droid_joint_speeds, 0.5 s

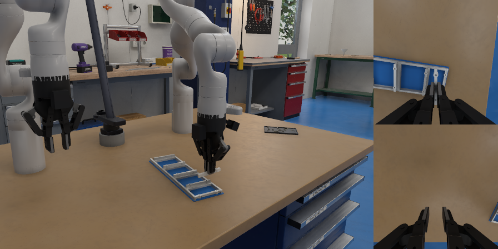R joints -14 14 -12 116 4 50 -1, 400 -350 186, 0 0 -100, 0 100 0, 26. L joints 46 52 25 71 -23 62 76, 551 -5 81, 0 -1 -100, 100 -8 0, 4. Camera 1093 -584 408, -71 65 -26, 67 74 1

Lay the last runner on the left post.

[0.00, 0.00, 0.00, 0.00, 0.00, 0.00, 0.00, 0.70, -0.05, 0.17, -0.09, -0.22, 0.04, 0.01, 0.16, 1.00]
